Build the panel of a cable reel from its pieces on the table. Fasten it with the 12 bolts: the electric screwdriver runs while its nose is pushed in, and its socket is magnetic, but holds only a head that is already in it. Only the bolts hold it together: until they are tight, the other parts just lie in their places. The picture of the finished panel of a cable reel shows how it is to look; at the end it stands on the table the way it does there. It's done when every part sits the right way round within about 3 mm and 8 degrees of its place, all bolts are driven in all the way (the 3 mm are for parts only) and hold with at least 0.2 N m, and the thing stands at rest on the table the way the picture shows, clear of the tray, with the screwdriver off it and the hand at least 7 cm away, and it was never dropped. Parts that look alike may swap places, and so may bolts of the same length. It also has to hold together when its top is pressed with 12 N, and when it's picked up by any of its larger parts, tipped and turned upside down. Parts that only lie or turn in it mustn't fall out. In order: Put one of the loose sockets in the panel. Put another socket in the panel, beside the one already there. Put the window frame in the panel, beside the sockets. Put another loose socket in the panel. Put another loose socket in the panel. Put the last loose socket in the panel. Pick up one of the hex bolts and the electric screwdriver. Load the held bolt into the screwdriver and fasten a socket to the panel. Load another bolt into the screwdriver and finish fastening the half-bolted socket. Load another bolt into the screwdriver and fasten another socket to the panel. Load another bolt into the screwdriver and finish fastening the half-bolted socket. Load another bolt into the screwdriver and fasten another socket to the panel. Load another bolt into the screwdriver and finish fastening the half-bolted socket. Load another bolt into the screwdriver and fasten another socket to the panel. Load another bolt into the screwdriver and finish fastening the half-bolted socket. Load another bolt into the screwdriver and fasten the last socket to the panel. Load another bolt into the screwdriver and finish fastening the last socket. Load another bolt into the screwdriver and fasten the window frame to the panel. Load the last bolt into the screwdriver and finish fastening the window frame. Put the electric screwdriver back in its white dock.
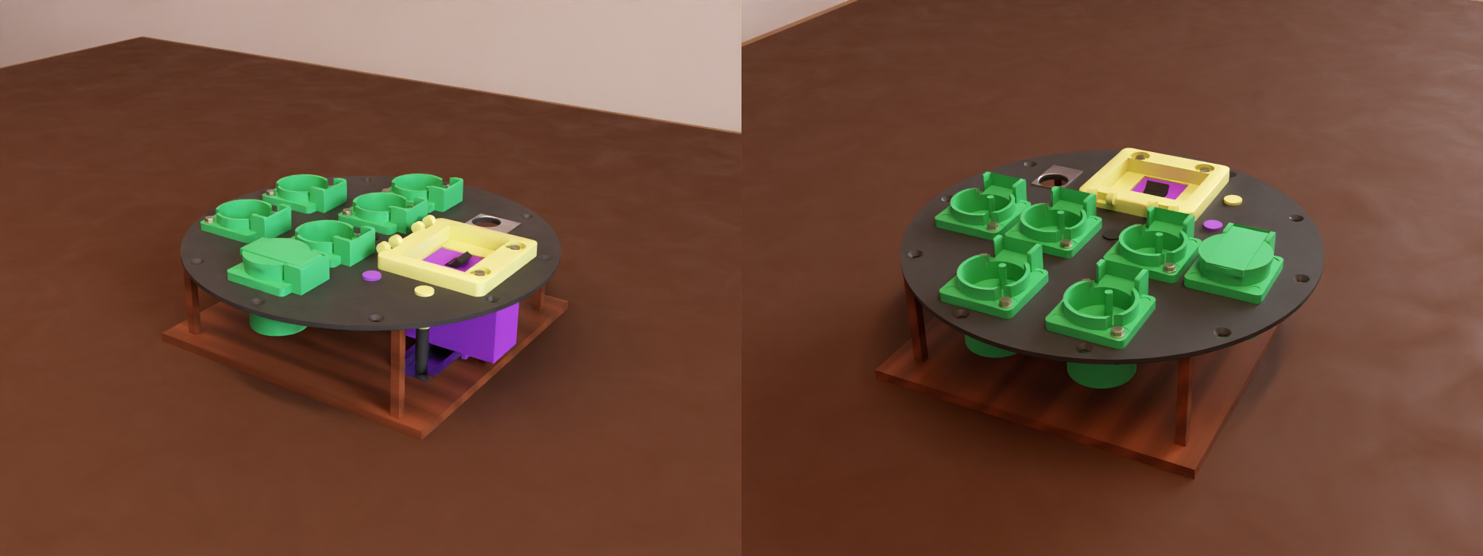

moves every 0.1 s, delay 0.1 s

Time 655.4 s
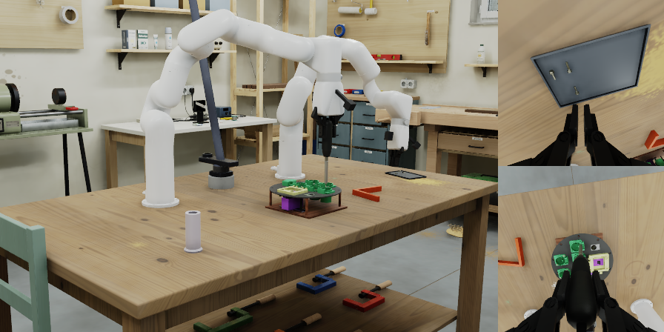C511 R561564714500600498420499440031e459495747 L655616874484597482530487405008e579496856

L512502518508490504500
L508501513506494503500
L504501505503497501500
L501500502
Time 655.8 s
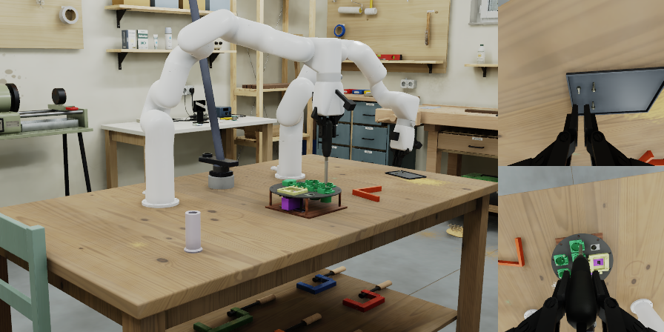C511 R561564714500600498420499440031e459495747 L659617881481598491543500410008e586500855

hold
hold
hold
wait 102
R501502499e503502504 L501503500500499500500
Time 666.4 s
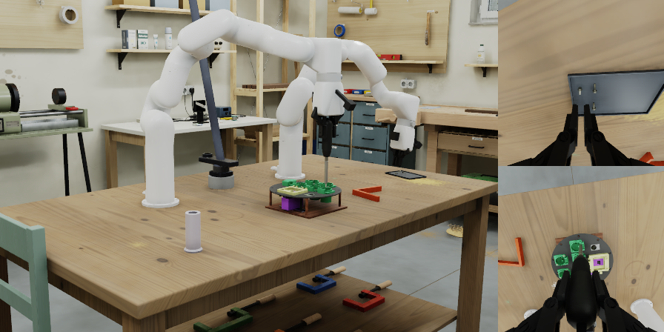C511 R561564714500600498420499440031e459495747 L659617881481598491543500410008e586500855

R502506498 L502506500500498500500
R502509499 L501510501500497500500
R502507499 L502510501500497500500
R501506499 L501510501500497500500
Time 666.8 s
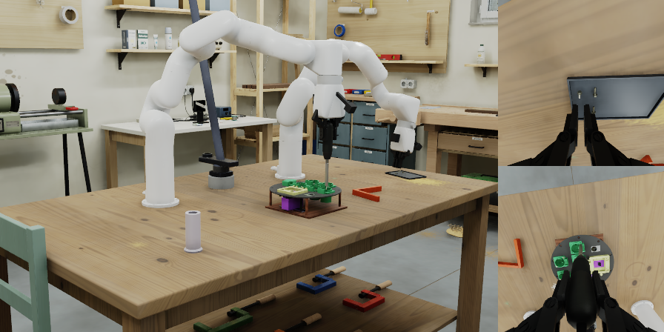C511 R562566714500600498420499440031e461496748 L660619881481598490546500411008e587502855

R501504499 L500508499
R500502499 L499506500
R500501501 L500504500
L500503501
